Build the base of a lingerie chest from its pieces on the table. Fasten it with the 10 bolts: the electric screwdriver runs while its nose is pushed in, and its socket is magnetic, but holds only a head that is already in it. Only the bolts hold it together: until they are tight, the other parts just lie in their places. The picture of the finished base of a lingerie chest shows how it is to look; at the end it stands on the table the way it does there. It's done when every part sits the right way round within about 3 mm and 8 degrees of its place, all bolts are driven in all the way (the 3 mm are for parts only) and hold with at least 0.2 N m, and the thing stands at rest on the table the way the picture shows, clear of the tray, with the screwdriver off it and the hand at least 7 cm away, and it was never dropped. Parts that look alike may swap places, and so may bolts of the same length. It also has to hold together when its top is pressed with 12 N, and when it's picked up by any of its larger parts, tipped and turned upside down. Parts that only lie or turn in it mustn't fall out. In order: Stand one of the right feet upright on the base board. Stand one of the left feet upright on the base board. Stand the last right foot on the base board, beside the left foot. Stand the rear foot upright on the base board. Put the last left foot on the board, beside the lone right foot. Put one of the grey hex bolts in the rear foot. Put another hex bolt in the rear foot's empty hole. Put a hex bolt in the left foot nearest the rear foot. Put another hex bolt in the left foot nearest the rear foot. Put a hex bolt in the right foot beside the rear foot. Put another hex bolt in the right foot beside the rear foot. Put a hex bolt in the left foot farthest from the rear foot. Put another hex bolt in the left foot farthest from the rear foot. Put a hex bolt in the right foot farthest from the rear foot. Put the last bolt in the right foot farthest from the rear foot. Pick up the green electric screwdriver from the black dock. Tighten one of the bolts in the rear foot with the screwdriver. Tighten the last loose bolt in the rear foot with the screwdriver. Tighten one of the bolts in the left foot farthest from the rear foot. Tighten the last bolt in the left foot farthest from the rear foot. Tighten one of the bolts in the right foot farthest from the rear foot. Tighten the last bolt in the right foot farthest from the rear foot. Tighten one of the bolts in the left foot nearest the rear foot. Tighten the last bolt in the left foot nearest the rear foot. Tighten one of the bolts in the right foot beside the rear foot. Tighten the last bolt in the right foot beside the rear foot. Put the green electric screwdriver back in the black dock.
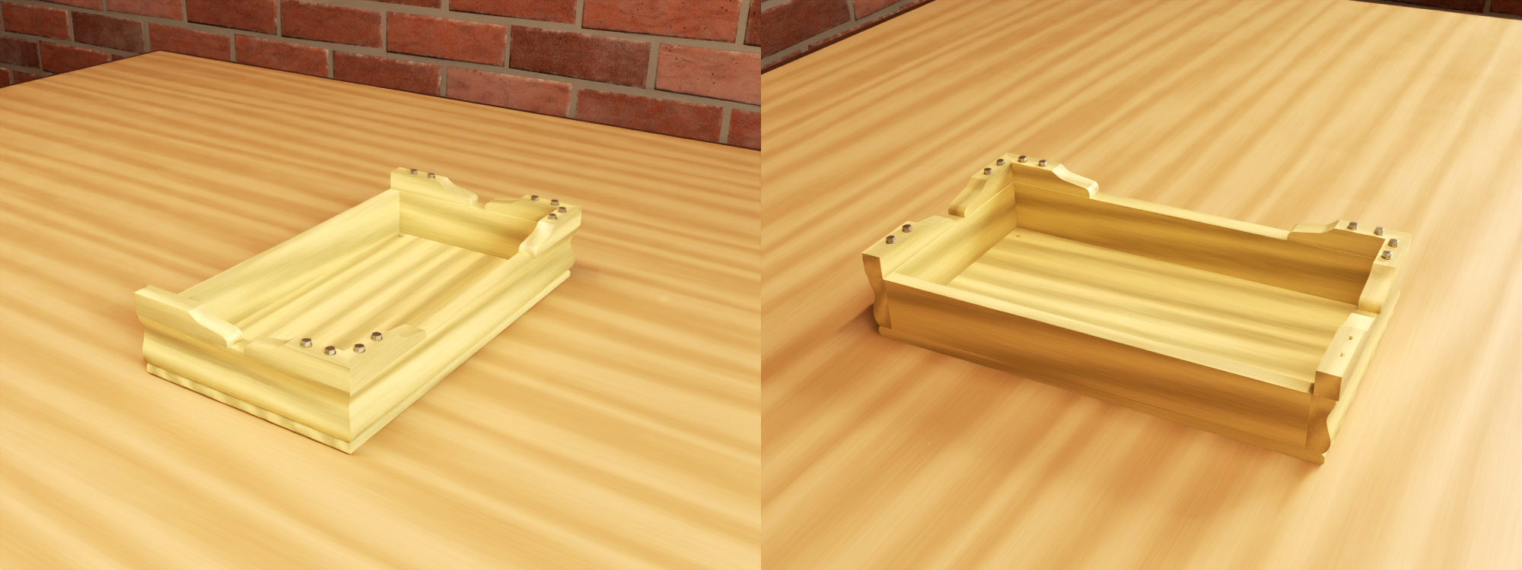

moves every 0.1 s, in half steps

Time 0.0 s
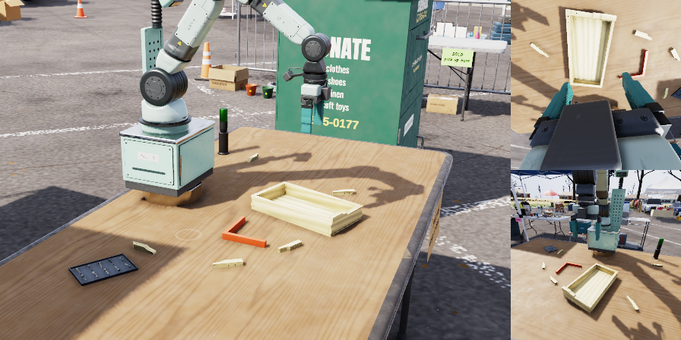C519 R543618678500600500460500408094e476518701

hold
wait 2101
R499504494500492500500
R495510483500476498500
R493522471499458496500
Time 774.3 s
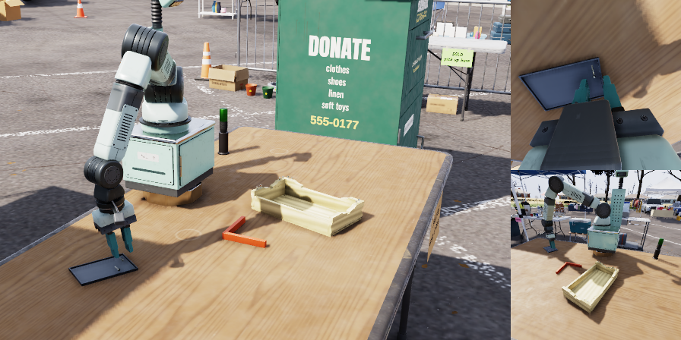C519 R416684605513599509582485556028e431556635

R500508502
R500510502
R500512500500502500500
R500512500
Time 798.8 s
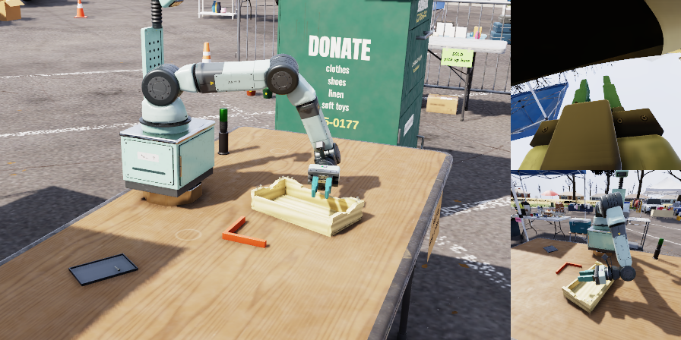C519 R547666666476521405597500476028e521584707

R399504449512552496500
R399504449511554494500
R397504451513558492500e474482411
R398504457513562490500
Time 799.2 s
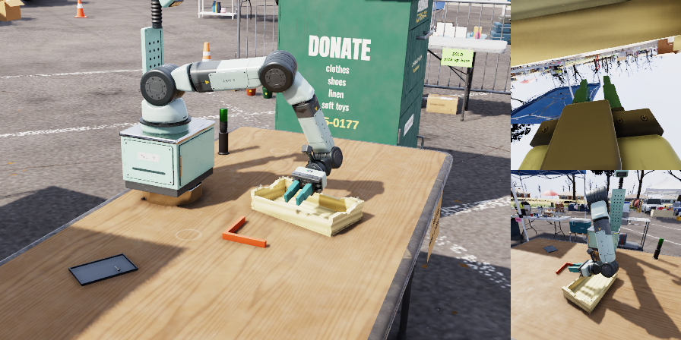C519 R525667656443531424580500440028e517579691

R405508462511562490500
R411510463510564488500
R420510466508564487500
R422508467508564485500e444490409
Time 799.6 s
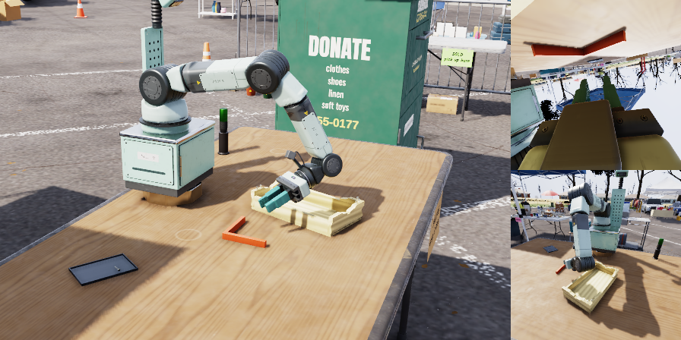C519 R507668649420540455549500413028e508576672

R431506474506562485500
R431506474504564485500
R436508477502562486500
R442510478500562484500
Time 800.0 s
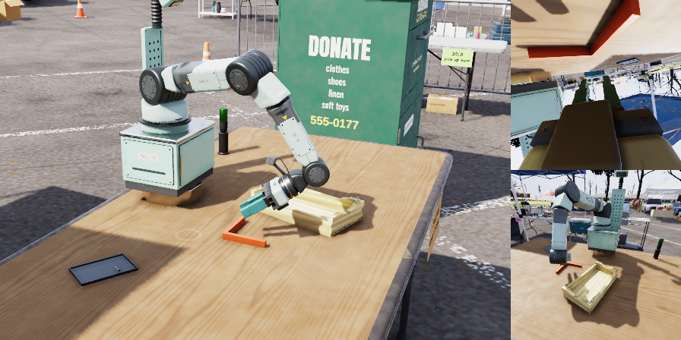C519 R491670643414552501499500400028e494574655

R448508476498564484500e421490431
R454504475496562484500
R452504475494562485500
R452504477494562487500
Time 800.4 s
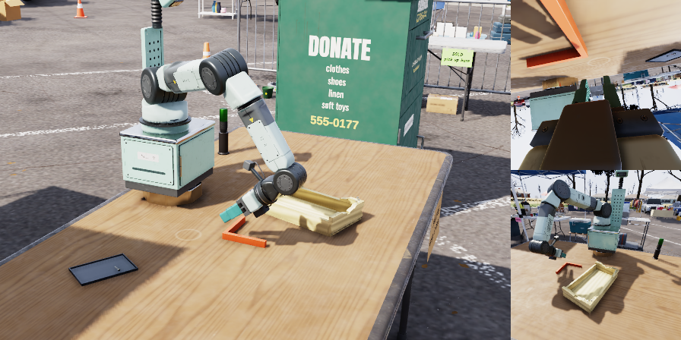C519 R480672638431562537453499412028e477571642

R458506478492562487500
R462506475490562487500
R464506477488560490500
R464506475489562492500
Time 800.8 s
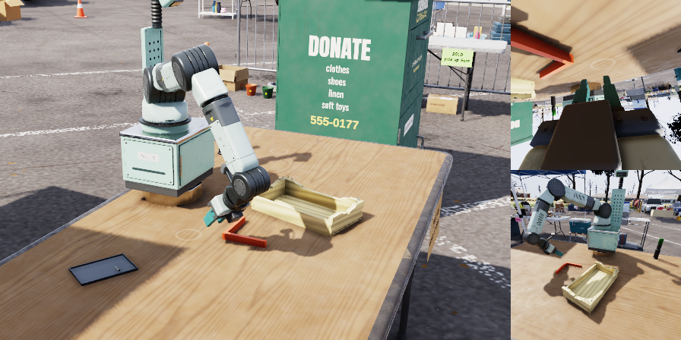C519 R472673633456570556421500438028e460567635

R466506475487562492500e414482481
R466506473485562494500
R465504471485562496500
R465504469486562498500
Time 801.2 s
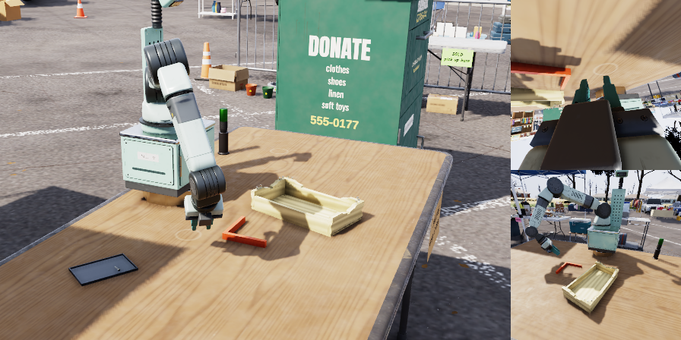C519 R463674627491578562401500486028e442563632

R465506469484562498500
R463504469484562500500
R463504469484562504500
R463506467485562506500
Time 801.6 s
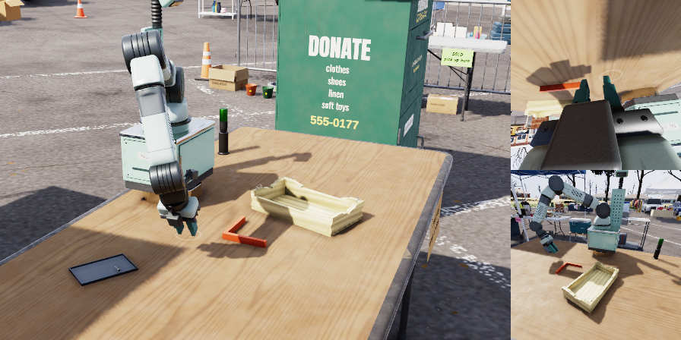C519 R455675620517585550406499533028e429558634

R465506469485562506500
R465506469487562508500
R463506469487562510500e462482514
R461506468488562512500
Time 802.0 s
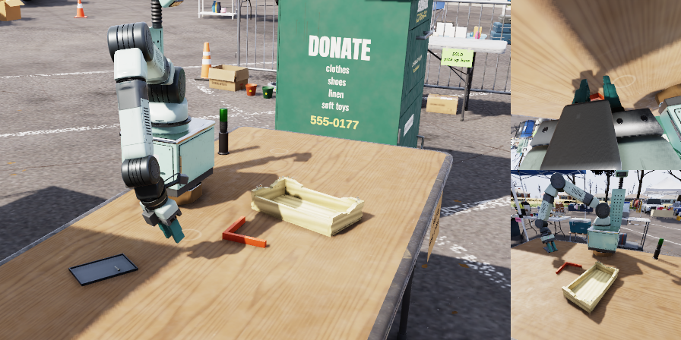C519 R448677613530591529431499573028e420553637

R461508470490560512500
R461508470492560513500
R461506472494560513500
R457506472496562515500
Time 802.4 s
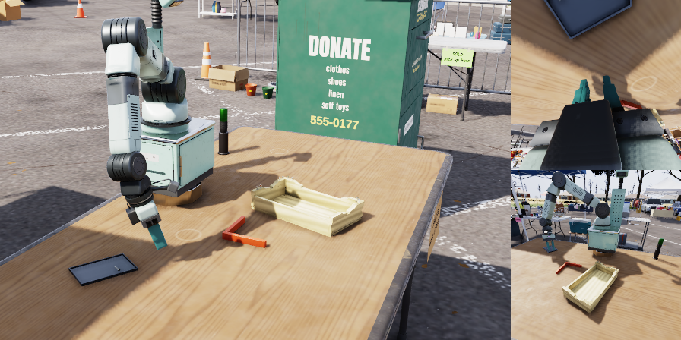C519 R439678607530595510471499596028e418550639

R457506470496562517500
R461506472498560516500
R460506474500562516500
R460508476502564516500
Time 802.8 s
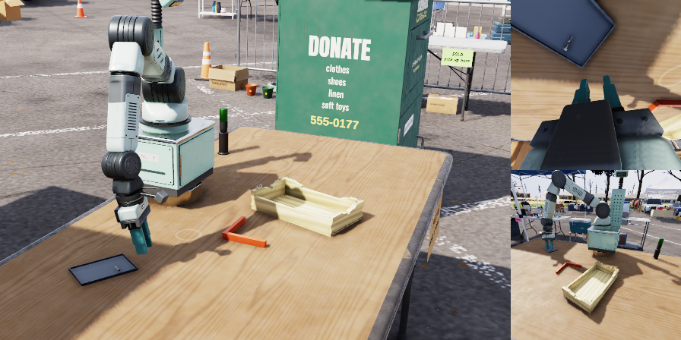C519 R430680601519598497518499598028e423549639

R458508478504562516500
R456508478506562515500
R458508478506560513500
R460510480508558513500
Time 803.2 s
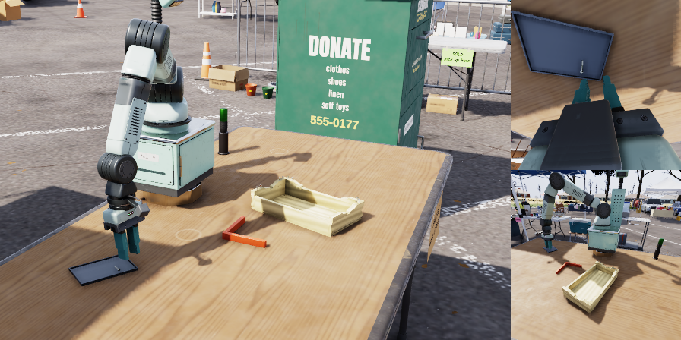C519 R420682596507600496561499579028e433553636

R467514481510552511500
R476516486507540507500
R487510494503520504500
hold
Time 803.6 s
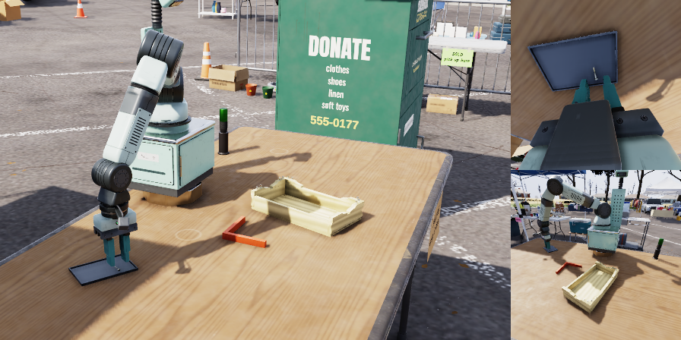C519 R415684593501600500581499558028e440559634

hold
R500500500500500500500
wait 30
R500500500500500500483
R500504500
R500508500
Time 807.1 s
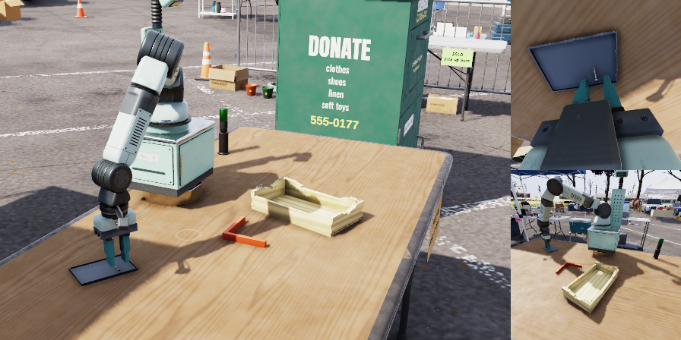C519 R415685593501600500581500558025e440560634

R500510500
R500510500
R500512500
R502512500
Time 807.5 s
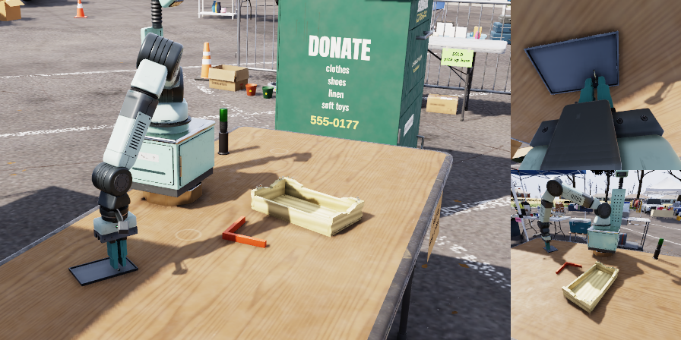C519 R415687593501600500581500558011e440561633

R502512500
R500510500
R500510500
R500510500
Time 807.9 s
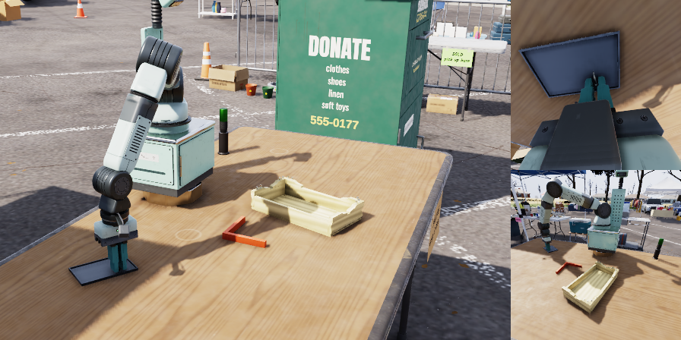C519 R415689593501600500581500558011e440563632

R498510500
R498508500
R500500500
hold
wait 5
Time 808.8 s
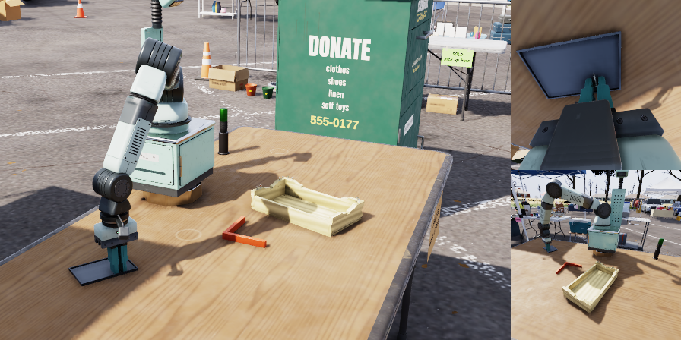C519 R415690593501600500581500558011e439564632

hold
R500500500500500500489
hold
hold
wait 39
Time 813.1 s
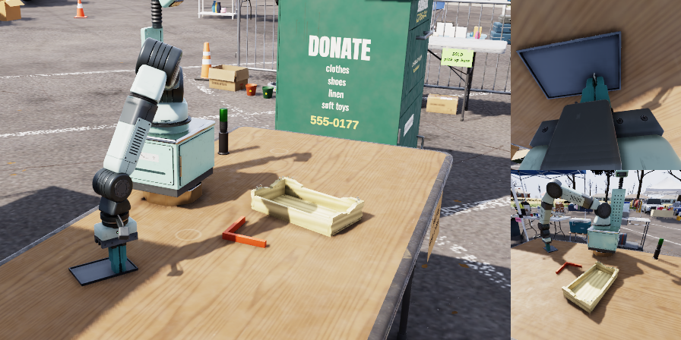C519 R415690593501600500581500558006e439564632

R502490502500498500500
R505464503500492500500
R511438506497480496500
R524424512493464493500
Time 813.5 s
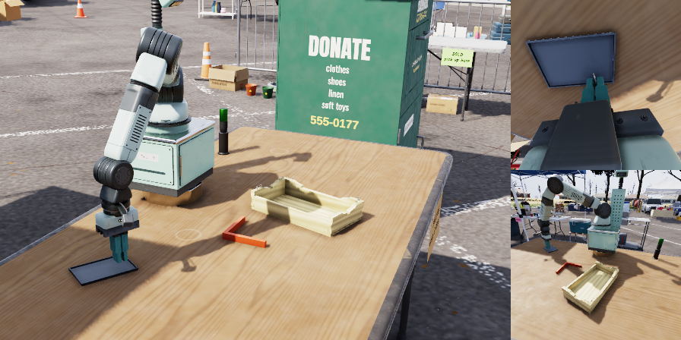C519 R417681594502600498574499567006e440557635

R533424519491450491500
R540434522492444489500
R542446522494440487500
R544456522496438484500
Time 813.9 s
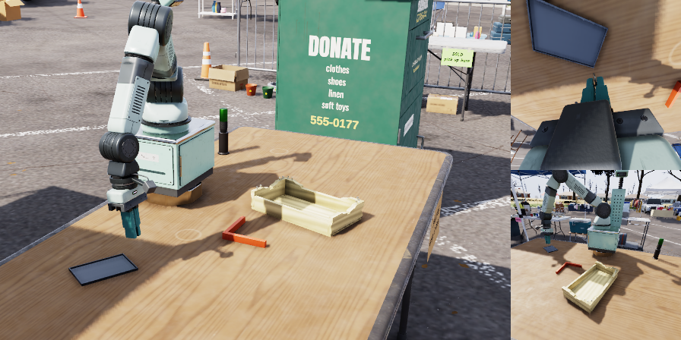C519 R426667599512599495539500592006e433542643

R542462524496440484500
R542464526498440484500
R544468526500440484500
R544474526502440484500
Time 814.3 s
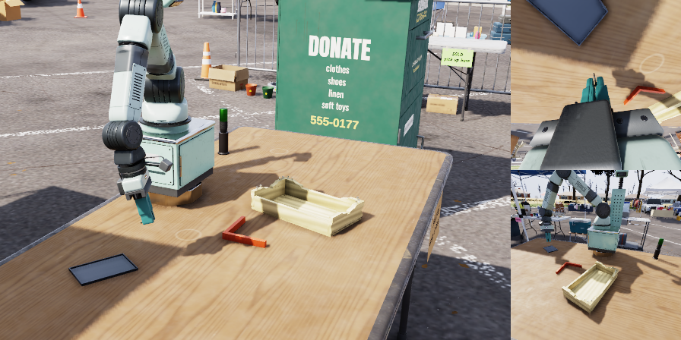C519 R435660604525597502495500600006e427536648

R543476528504438483500
R543480528504438485500
R541482528506440487500e491504497
R539482530508440487500
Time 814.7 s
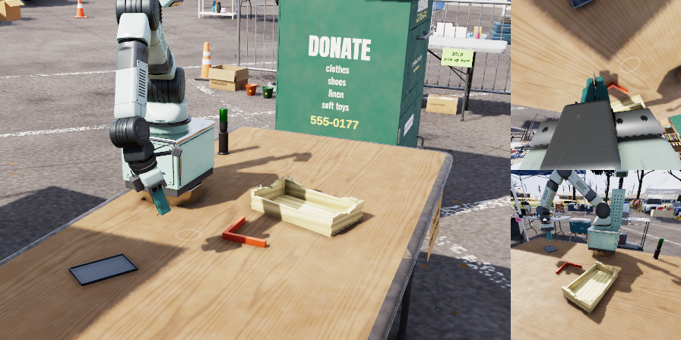C519 R444655611531593518450500587006e425535649

R539484532510440486500
R539486530510440488500
R539488530513440490500
R539488532513440492500
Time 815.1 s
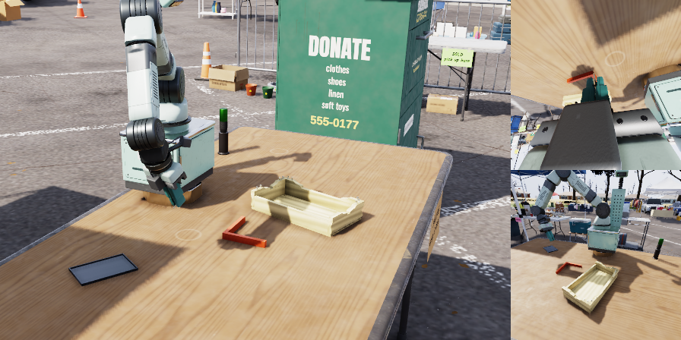C519 R453652617526588539417500556006e427537647

R539488532513440492500
R537490531515438494500
R537492531516440496500
R537492531516442498500
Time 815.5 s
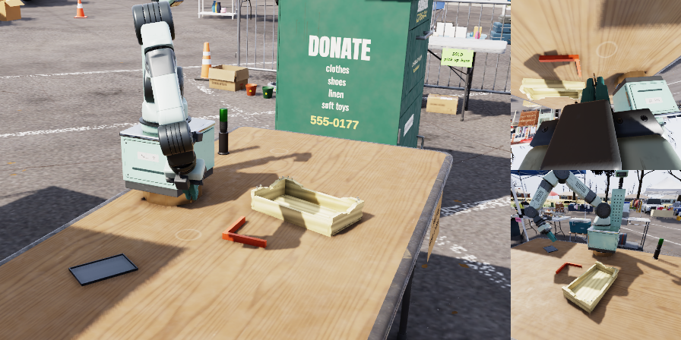C519 R461650624508583556401500513006e435541644

R537492531516440500500
R535494529514438502500
R535494529515438504500
R534492527515440506500e557522499
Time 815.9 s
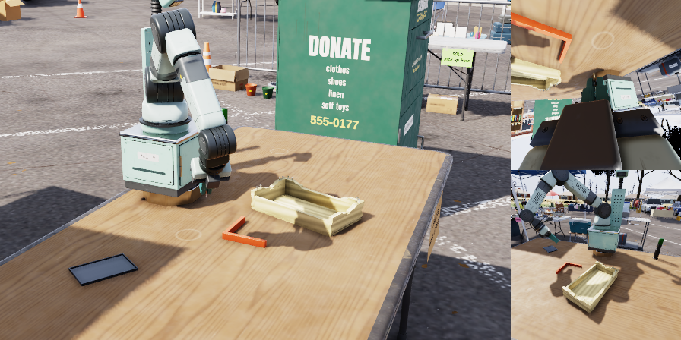C519 R469648630479575562406500467006e448546642

R536492527513440506500
R536492525513440508500
R536490523512440510500
R538490523510440511500
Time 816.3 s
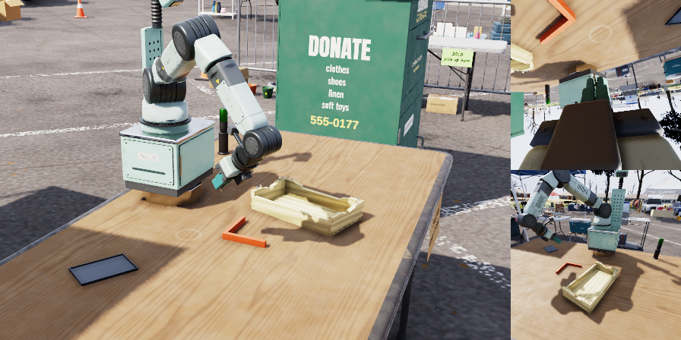C519 R477646636447568552430500429006e462550644

R540492522510442511500
R544494526510440513500
R544494524506440515500
R548494523504438516500
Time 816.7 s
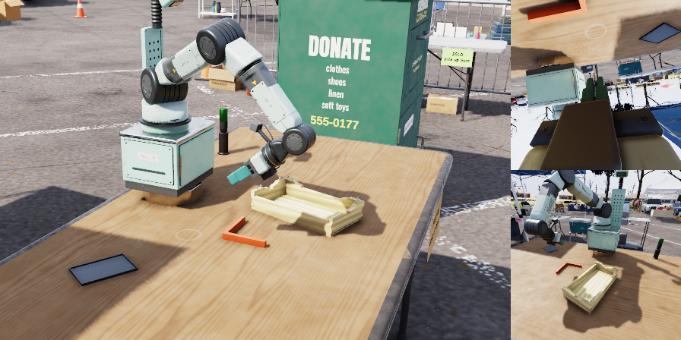C519 R486645641423558526468500405006e477553651

R552496522502438514500e565516543
R556494524502440514500
R559494525500440516500
R562496525498440516500
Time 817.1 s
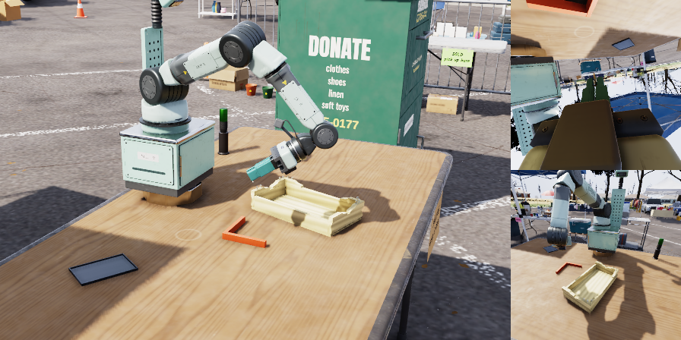C519 R499644646414549488514500401006e491556661

R569496528496438515500
R573494527494440513500
R578496531492438513500
R584500532492438513500
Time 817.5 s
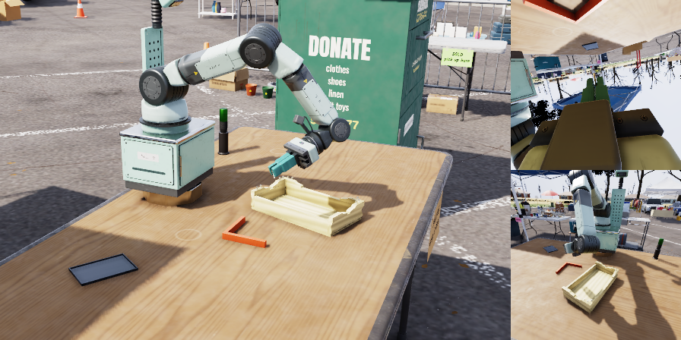C519 R515643652424538448557500418006e504559676

R588500535492440511500e546514586
R595502540489442510500
R595506542489444508500
R598510544489446506500
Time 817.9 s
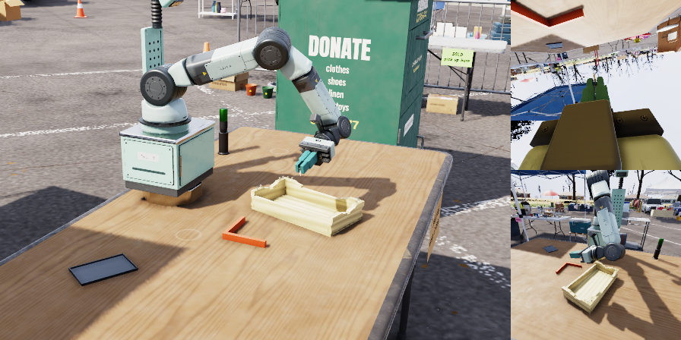C519 R536644660451529418586500449006e513564694

R600512545489448506500
R596514548488452504500
R594516548488454502500
R590520547490458502500
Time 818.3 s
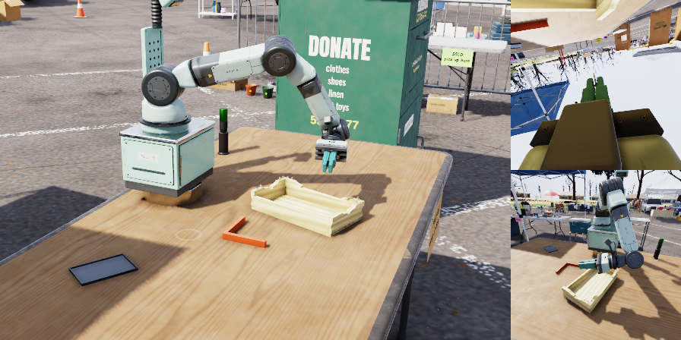C519 R557647670482520404598500482006e518571708

R590526549490460502500e515546546
R590532549492462499500
R588538547492466499500
R586548548492468499500
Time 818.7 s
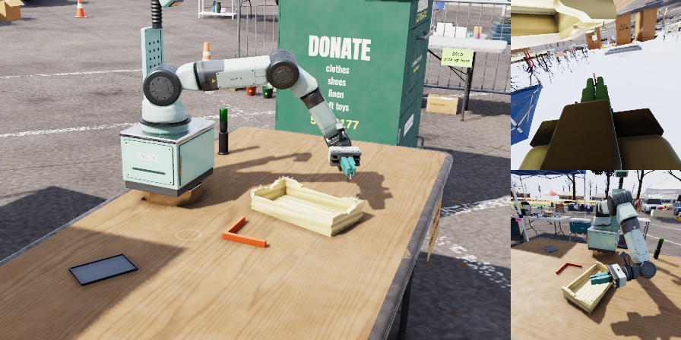C519 R577654681508513401600501508006e521583719

R575556541494472499500
R550556525498480498500
R528548512500488498500
R512528502
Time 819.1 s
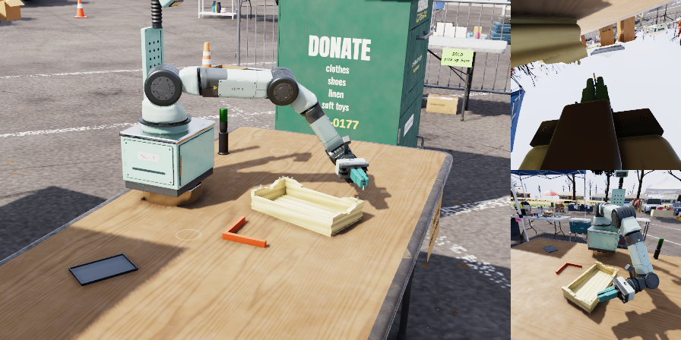C519 R586665687521510403598500521006e522598726

R504508499500500500500
hold
hold
hold
R500500498
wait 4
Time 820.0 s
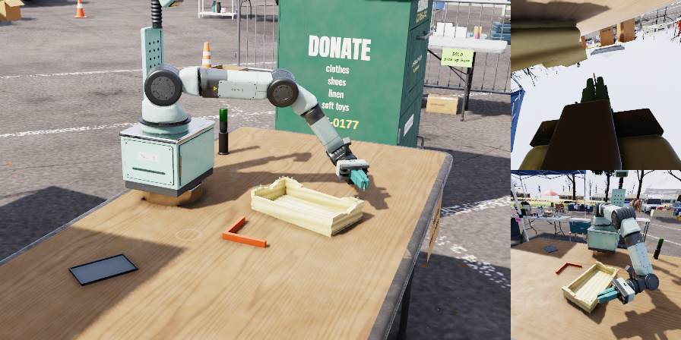C519 R586665686520511403598500521006e522599726

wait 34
R496500499
R491500495
R489502494
R489502496
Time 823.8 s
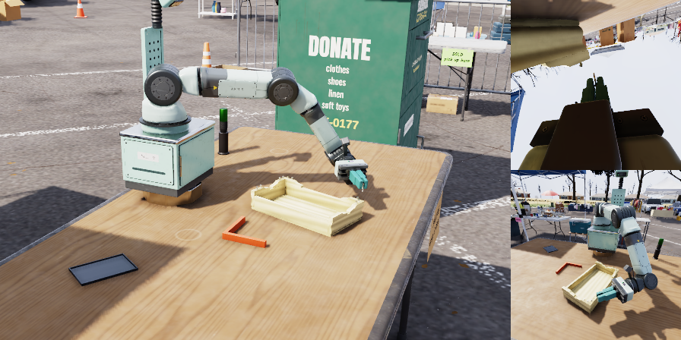C519 R585665686521510403598500521006e522598726

R489502496
R489502496e500496490
R489502496
R489502496
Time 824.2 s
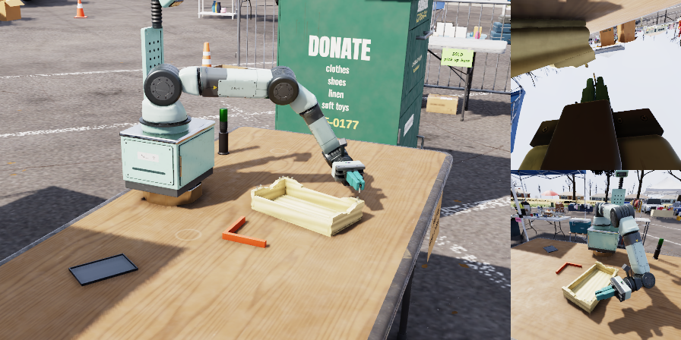C519 R582666685520511403598500521006e522596724

R489502496
R489504496
R489504496
R489504496
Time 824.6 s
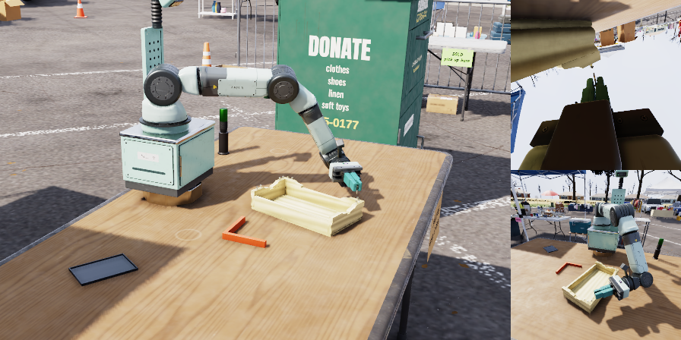C519 R580667684521511403598500521006e522595723

R490504498
R491506497
R491506497
R491508497
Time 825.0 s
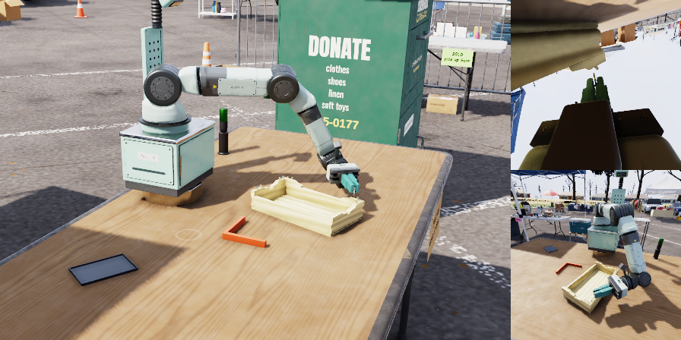C519 R578667683521511403598500521006e522595723

R493508497
R496508499
R498506500
R500504502
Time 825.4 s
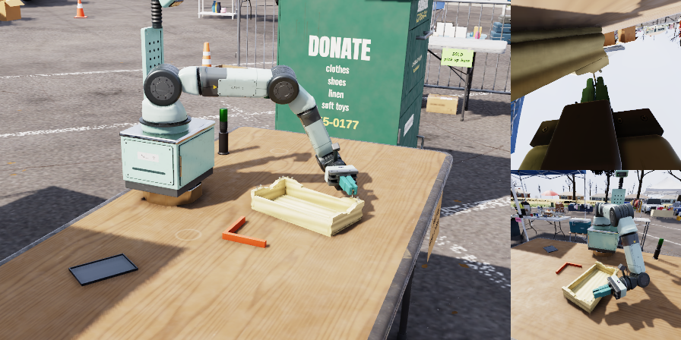C519 R577669683520511403598500521006e522596723

R500502500
hold
R500500498
R502500498
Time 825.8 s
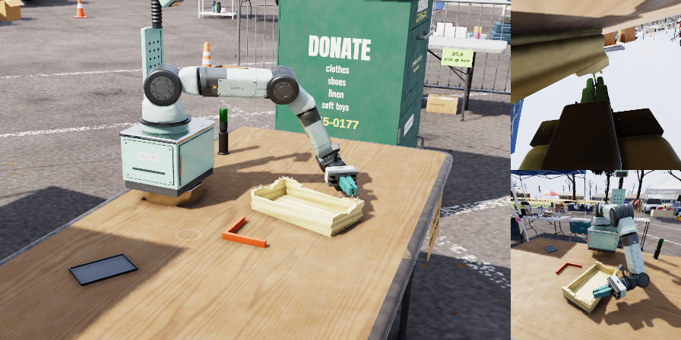C519 R577670683521511403598500521006e522596723

hold
R502502500
R502502502
hold
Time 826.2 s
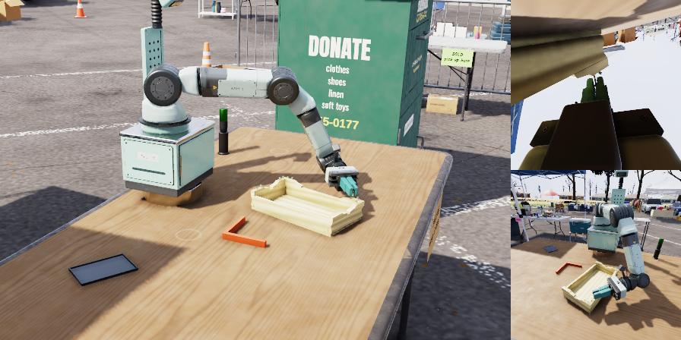C519 R577670683520511403598500521006e522597723

R498500500
hold
R500500498
hold
R500502502
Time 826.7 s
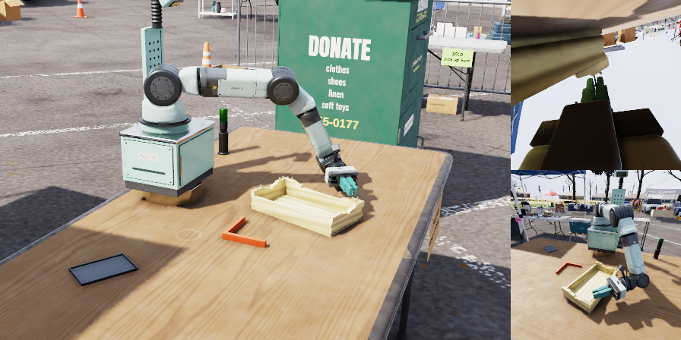C519 R577670683520511403598500521006e522597723

hold
R500502502
R500504500
R500506500
